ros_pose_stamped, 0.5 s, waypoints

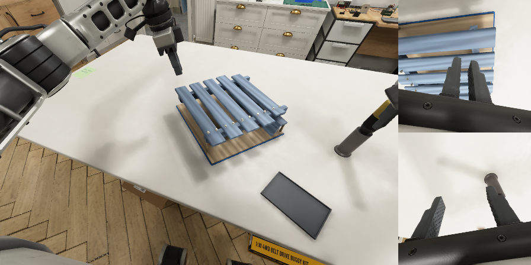R 378 -306 224, 14 -22 -97, 86 52 1, 60. L 588 173 193, 5 -24 -97, 96 27 -1, 12. Base. Head 11 49. Camera 117 14 460, 65 13 -75, 19 -98 0
right_pose: {position: {x: 0.3783, y: -0.3064, z: 0.2239}, orientation: {x: 0.488, y: 0.863, z: -0.061, w: 0.114}}
right_gripper: {position: 0.0603}
left_pose: {position: {x: 0.5879, y: 0.1728, z: 0.1935}, orientation: {x: 0.599, y: 0.791, z: -0.079, w: 0.094}}
left_gripper: {position: 0.0120}
base: {forward: 0.0000, left: 0.0000, turn_left: 0.000}
head: {pan: 0.193, tilt: 0.854}

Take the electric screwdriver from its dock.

right_pose: {position: {x: 0.3731, y: -0.3126, z: 0.2239}, orientation: {x: 0.493, y: 0.860, z: -0.062, w: 0.114}}
left_pose: {position: {x: 0.5907, y: 0.1634, z: 0.1939}, orientation: {x: 0.604, y: 0.787, z: -0.077, w: 0.097}}
